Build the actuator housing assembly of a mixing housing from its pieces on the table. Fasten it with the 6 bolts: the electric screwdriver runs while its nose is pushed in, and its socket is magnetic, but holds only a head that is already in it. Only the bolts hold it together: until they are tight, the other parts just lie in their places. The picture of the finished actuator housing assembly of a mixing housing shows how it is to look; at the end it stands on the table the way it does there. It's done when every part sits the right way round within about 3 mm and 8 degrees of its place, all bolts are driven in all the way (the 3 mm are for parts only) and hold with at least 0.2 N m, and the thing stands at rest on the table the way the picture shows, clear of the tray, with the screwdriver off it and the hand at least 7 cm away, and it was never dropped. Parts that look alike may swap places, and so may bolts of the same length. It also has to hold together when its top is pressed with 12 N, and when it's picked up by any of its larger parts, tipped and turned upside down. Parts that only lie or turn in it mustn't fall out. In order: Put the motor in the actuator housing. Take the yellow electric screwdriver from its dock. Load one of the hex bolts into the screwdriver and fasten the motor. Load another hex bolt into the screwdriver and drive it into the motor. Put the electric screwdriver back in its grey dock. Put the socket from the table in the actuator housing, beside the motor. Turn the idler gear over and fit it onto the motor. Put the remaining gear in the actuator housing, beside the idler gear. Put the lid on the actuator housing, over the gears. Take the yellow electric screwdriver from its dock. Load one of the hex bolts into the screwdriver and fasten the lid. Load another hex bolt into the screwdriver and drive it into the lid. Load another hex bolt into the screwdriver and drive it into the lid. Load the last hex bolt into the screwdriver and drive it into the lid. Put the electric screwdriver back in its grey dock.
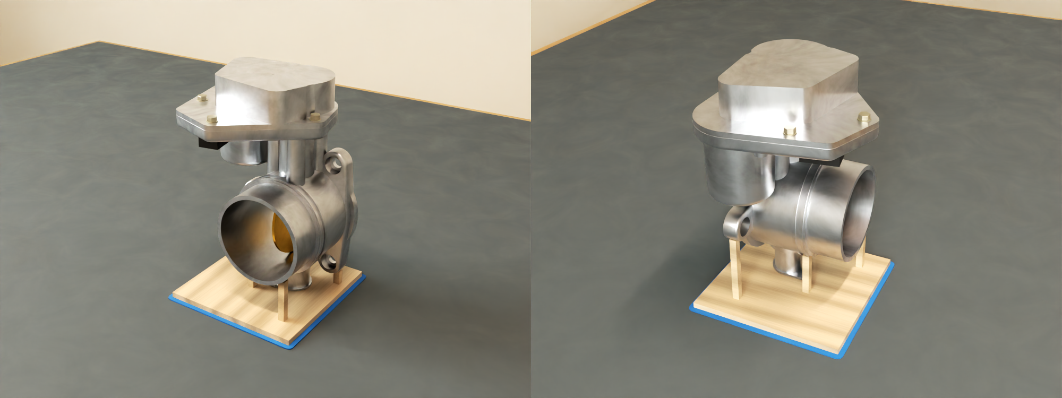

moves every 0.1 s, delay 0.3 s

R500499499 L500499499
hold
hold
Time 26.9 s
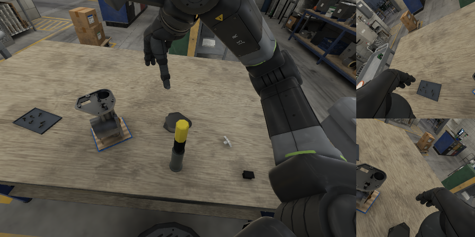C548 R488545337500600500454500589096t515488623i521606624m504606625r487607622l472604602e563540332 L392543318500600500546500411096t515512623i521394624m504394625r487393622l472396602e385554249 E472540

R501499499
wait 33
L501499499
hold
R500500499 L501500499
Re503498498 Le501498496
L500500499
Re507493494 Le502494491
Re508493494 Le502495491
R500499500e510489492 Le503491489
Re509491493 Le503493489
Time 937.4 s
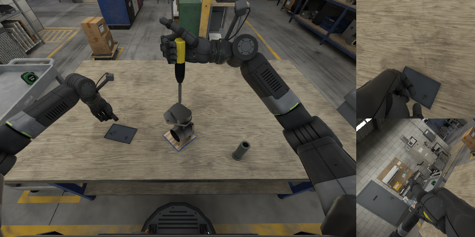C551 R486540345418500443443501582000t566595580i522548575m505545576r489544576l471547575e588579303 L425628354547584472562446443006t517468606i518437608m507457574r490460566l479461560e382576283 E500550

L488511496508475518500
L488512495510476518500e505507502
L488512495512476517500
L488513495513476517500
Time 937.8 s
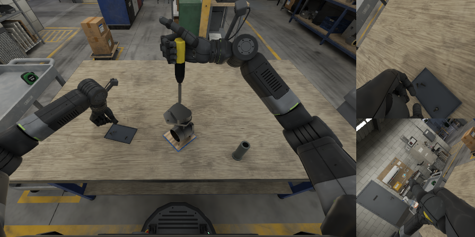C551 R486540344418500443443501582000t566595580i522548575m505545576r489544576l471547575e588579303 L420632354532594488586466463006t517468606i518437608m507457574r490460566l479461560e383577283 E500550

L488512495515477516500
L489512495517478515500
L490513495518479514500
L492519496516482512500
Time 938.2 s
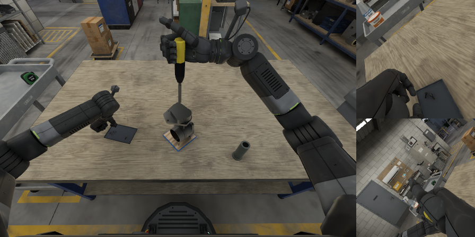C551 R486540344418500443443501582000t566595580i522548575m505545576r489544576l471547575e588579303 L414637353510599511599491490006t517468606i518437608m507457574r490460566l479461560e385581284 E500550

L495528497512487509500
L498531498507493505500e513514501
L500527498
L500517500
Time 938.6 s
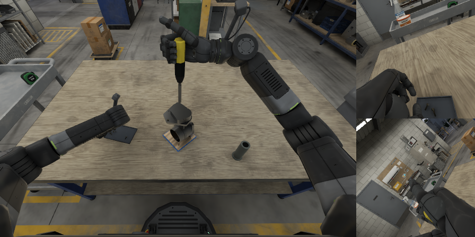C551 R486540344418500443443501582000t566595580i522548575m505545576r489544576l471547575e588579303 L409645353486593533598508517006t517468606i518437608m507457574r490460566l479461560e391589283 E500550

L500508499
L501502499
hold
L501499499
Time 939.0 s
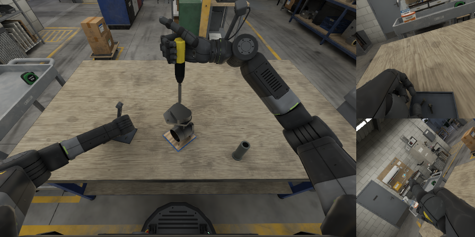C551 R486540344418500443443501582000t566595580i522548575m505545576r489544576l471547575e588579303 L409654353484592535598510520006t517468606i518437608m507457574r490460566l479461560e394592283 E500550

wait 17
L499500502
L498503505
L498506506
L499508504
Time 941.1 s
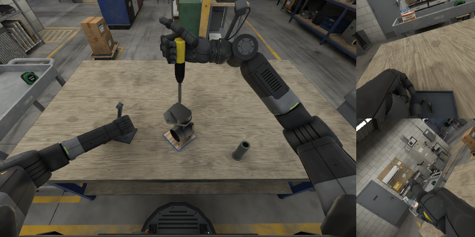C551 R486540344418500443443501582000t566595580i522548575m505545576r489544576l471547575e588579303 L409654353484592535598510520006t517468606i518437608m507457574r490460566l479461560e394592283 E500550

L500506502500500501500
hold
hold
L500498499
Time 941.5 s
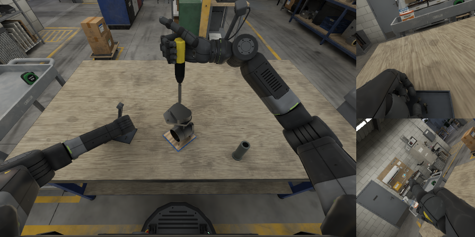C551 R486540344418500443443501582000t566595580i522548575m505545576r489544576l471547575e588579303 L408657355484592535598510520006t517468606i518437608m507457574r490460566l479461560e395593284 E500550

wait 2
L500500499
L500503499
L501504499
L501504499
